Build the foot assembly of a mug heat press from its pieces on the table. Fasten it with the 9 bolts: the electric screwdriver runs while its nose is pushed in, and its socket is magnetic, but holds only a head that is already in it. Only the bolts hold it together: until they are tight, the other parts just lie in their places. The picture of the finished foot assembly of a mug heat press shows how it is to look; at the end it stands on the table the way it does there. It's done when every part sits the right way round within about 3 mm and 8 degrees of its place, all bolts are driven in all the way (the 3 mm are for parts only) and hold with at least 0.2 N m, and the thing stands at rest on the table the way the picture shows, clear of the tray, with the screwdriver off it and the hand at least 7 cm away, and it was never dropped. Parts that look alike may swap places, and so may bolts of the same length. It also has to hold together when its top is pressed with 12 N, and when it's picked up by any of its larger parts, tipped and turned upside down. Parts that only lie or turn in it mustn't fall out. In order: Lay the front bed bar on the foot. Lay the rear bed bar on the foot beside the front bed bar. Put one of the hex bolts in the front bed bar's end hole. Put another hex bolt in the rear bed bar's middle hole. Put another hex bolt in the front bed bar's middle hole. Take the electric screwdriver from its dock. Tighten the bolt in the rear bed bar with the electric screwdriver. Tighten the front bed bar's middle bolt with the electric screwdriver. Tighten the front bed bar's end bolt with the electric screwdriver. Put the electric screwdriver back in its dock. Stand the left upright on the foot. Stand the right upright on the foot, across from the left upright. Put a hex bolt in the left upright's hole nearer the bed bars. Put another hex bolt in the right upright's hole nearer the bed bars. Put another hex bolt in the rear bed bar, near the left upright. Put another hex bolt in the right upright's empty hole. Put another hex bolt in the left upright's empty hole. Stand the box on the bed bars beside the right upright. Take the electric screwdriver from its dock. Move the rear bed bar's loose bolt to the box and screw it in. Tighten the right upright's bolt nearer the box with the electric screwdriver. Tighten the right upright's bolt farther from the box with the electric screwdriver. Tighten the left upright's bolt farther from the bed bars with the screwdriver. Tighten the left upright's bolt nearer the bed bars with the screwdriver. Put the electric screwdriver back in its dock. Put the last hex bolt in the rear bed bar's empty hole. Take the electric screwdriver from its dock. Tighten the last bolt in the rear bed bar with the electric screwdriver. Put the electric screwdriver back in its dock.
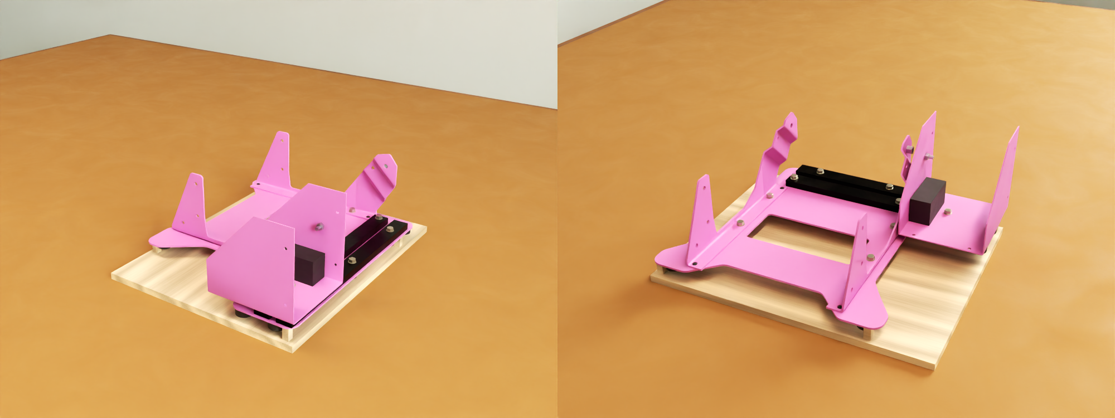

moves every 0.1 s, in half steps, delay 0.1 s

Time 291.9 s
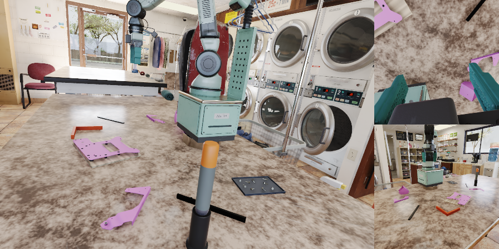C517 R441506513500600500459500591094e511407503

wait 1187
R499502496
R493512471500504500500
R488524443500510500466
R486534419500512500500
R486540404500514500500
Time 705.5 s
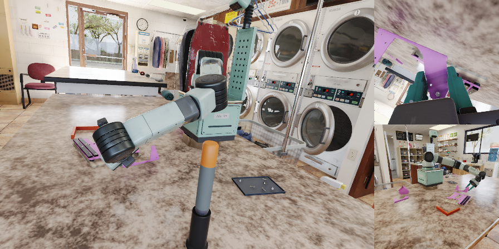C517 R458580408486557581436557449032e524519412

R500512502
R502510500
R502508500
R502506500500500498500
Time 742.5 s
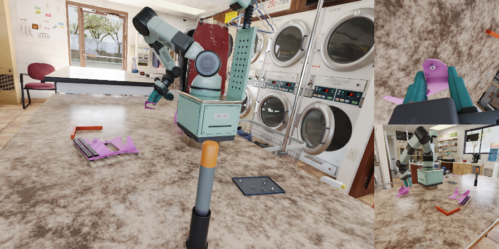C517 R454560557451583472453448429034e450455524

R463468466451530479500
R465472466452530475500e501494487
R464480464454528472500
R464486464455526470500
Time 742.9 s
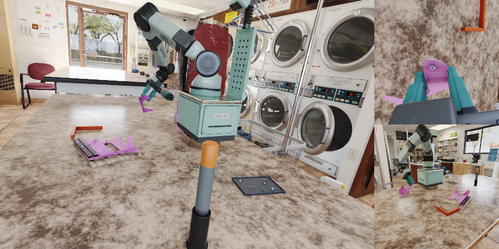C517 R447553550456577454432438462034e451451522

R464492464457526468500
R467498461458524465500
R469504458460524463500e483528490
R469510458461522460500
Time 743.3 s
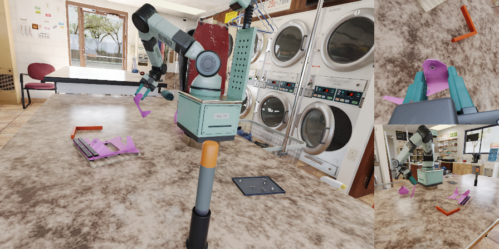C517 R439551542463570438414449494034e450454520

R469516458463520458500
R471520460464520457500
R475524459466518455500
R477530458467516453500
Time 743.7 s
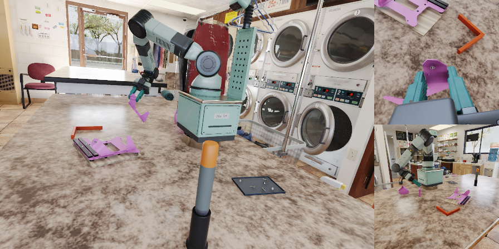C517 R433554533473561426404479518034e446461519

R479536458469516450500e486540512
R478540460471514450500
R478546460475512449500e486554512
R481556457476510446500e488556519
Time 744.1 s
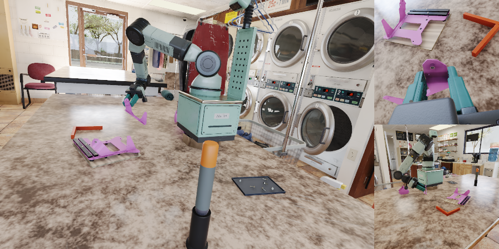C517 R428561525483551416406518529034e443470521

R486564462480510453500
R490570469484508461500
R495562481490504476500
R497544495495502489500
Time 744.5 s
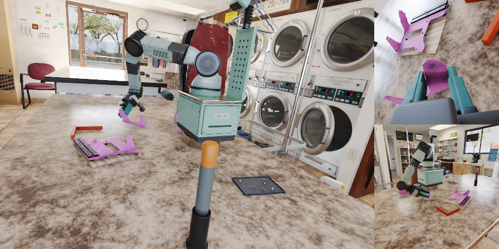C517 R425574516494541409420553529034e440484523

R498524500
hold
hold
hold
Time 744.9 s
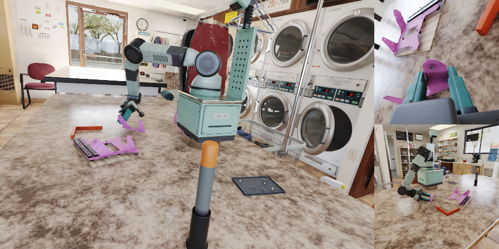C517 R425581516495540408423557529034e440490525

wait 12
R500502498
R498506499
R498510499
R500510498
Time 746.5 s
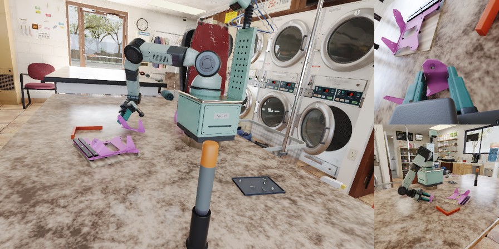C517 R425581515495540408423557529034e440490524

R501508498
R500508500
R500506500
R500506500
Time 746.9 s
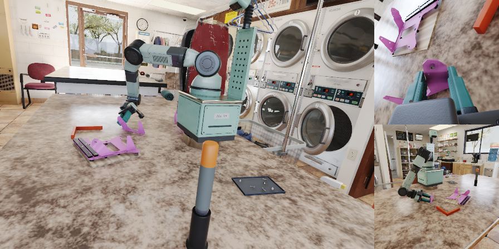C517 R425583515495540408423557529034e440492525

R500506500
R500500500
hold
hold
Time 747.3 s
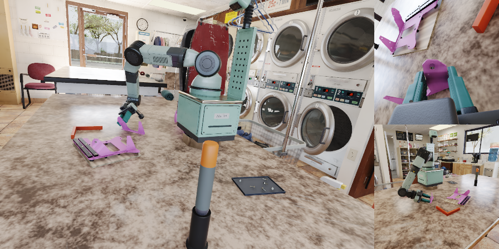C517 R425583515496539408423557528034e440493525

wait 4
R500500500500500500514
R500500500500500500513
hold
hold
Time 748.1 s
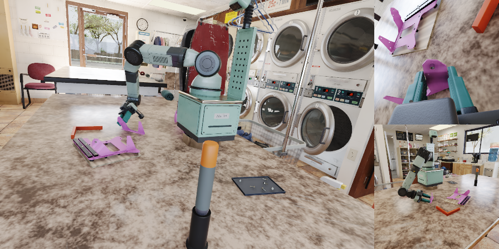C517 R425583515495540408423557529039e440492525

R500500502
R501496510
R501490520
R500486533
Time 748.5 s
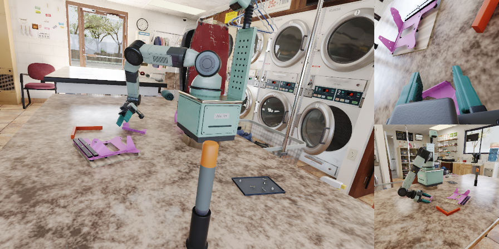C517 R425583516495540408423557529047e440492525

R500484539e510490532
R502484539e515484542
R502486532
R501492520
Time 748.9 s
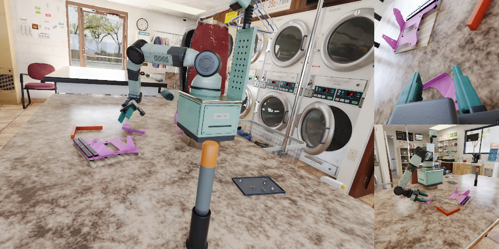C517 R425580523495540408423557529047e442490531

hold
R500500500
hold
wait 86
R500498502500498502500
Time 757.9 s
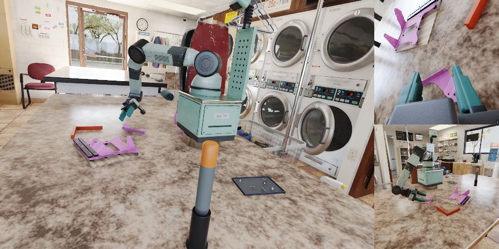C517 R425579526495540408423557529047e443490533

R502494508503496505500
R502490516507490511503
R505490511514480521500
R504492501520472530500
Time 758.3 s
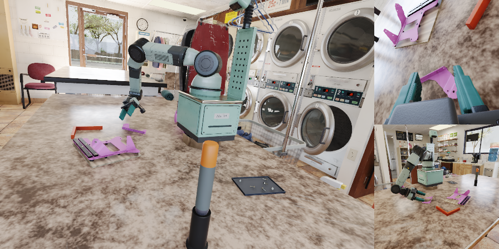C517 R425578528498543410419552526050e443489533

R504492493524464537500
R506494492522460538500
R506494490519456536500
R506496490519454536500
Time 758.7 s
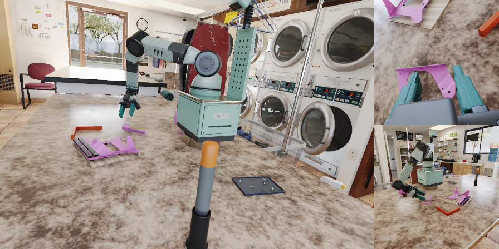C517 R427576527507557418404525509050e442481527

R506498490519456532500
R506500492516458529500
R505508495511468520500
R503516497505480511500
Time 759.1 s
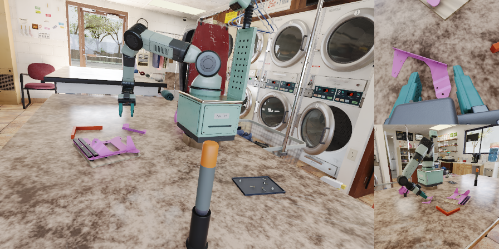C517 R428576525517569429402503480050e441474519

R501514498501490504500
hold
hold
hold
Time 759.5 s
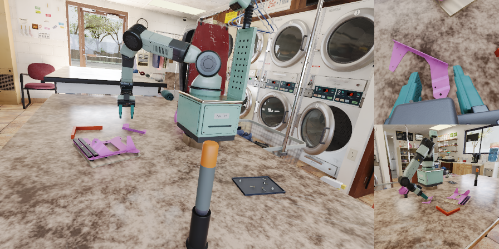C517 R428578525519570431404501473050e441475517

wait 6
R500510502
R499522502502500501500
R499534502
R500540500500500500500
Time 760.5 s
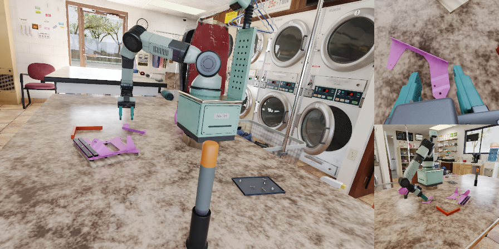C517 R428581525519571432404500474050e440477517

R502540500
R502530500
R502522500
R500514500
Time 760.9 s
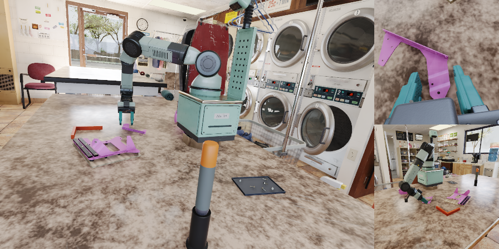C517 R428588525519570432404501473050e439483519

R500508500
hold
R500500500500500500477
hold
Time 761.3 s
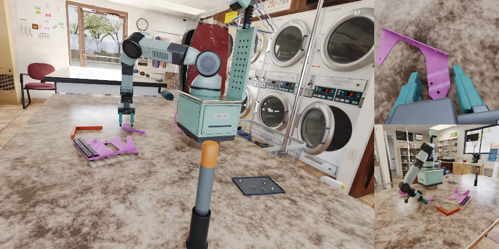C517 R428590525519571432404500474050e439484519

hold
hold
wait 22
R500496498
R499480496502500500500
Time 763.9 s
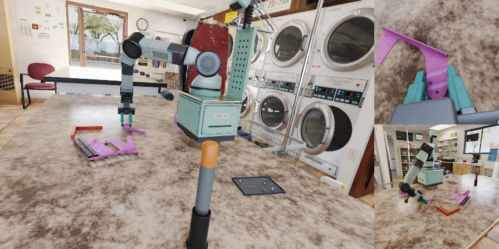C517 R428590525519571432404501473032e439484519

R497466495508498500500
R494458491518492499500
R492460485528488497500
R488464478540482496500
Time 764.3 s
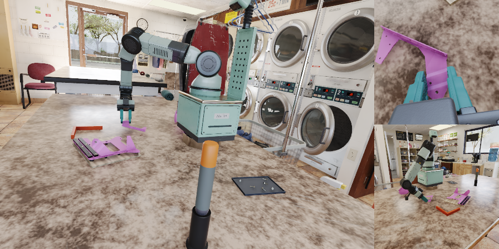C517 R428584524520575437404502472032e440478514

R485472475548480496500
R481478472553478497500
R480482470553478499500
R482488471551478499500
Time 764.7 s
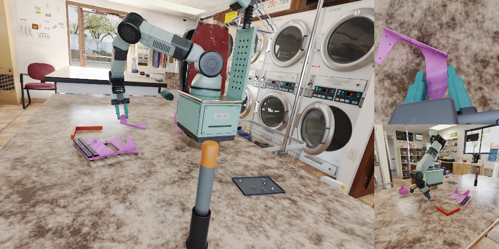C517 R425578519529590467409515462032e442468490

R482488469553478499500
R480488468553478499500
R477488467552478501500
R475488467552478501500
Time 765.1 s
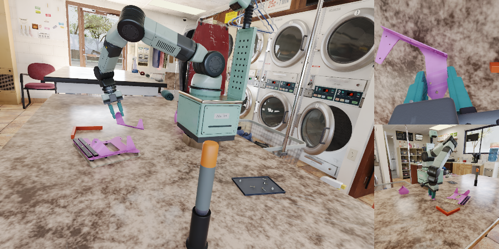C517 R421575513531595507415531456032e449469464

R475490467552478501500
R475494465552478503500
R475498467552478503500
R475500465552478503500e565606422
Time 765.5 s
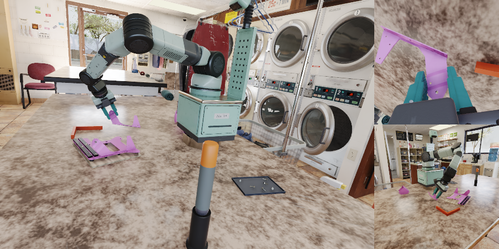C517 R415573506525586546421545458032e461481441

R474504463549480506500e564620436
R477514467543482506500
R481522474534486504500
R488528486521492501500
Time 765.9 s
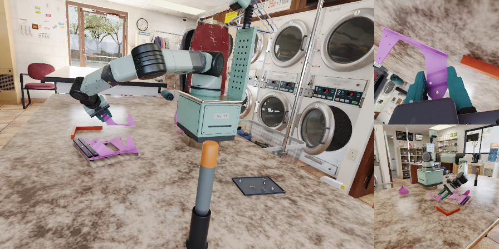C517 R410574498513565575425556464032e473504428

R495528497508498500500
R498518500
R500506500500500500500
R500500500
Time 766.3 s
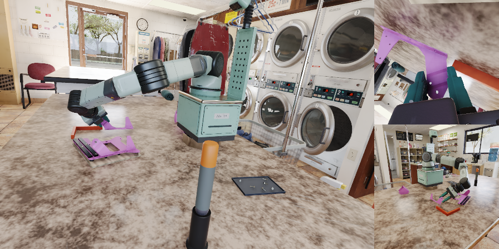C517 R409579497510558581426559467032e475513428

hold
hold
hold
hold
R500500500
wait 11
R500502500502500500500
R500504498
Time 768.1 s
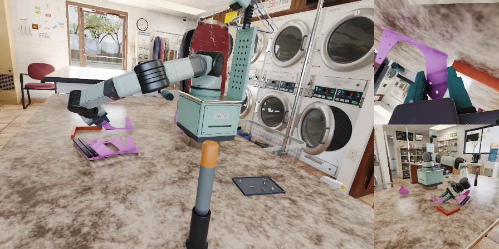C517 R409579497510558581426558467032e475513428

R500506498
R500508500
R502510500500502500500
R500508500
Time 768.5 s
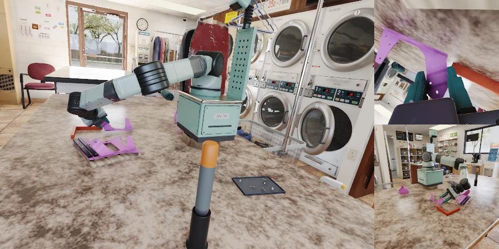C517 R409581496510557581426559468032e475514428

R500506498
R500506498
R500506498
R500504500
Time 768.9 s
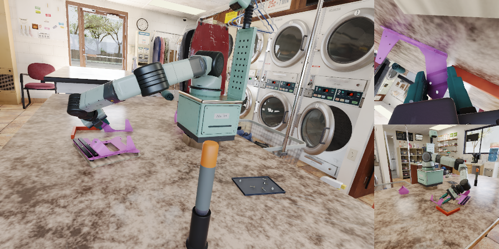C517 R409582496510557581426559468032e475515429

R500504500
hold
R500500500
hold
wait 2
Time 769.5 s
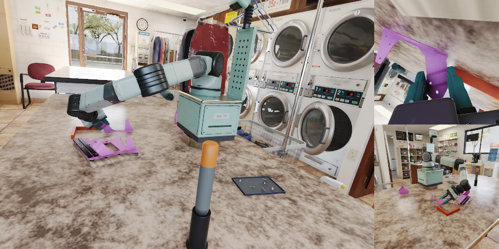C517 R409582496510557581426559468032e475516429

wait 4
R500500500500500500515
hold
hold
hold
R499496496
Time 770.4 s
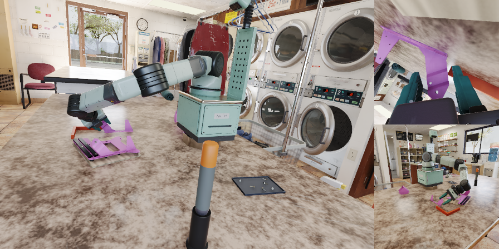C517 R409582496510557581426559468047e475516429

R499490486
R496482476
R494476468
R494476467
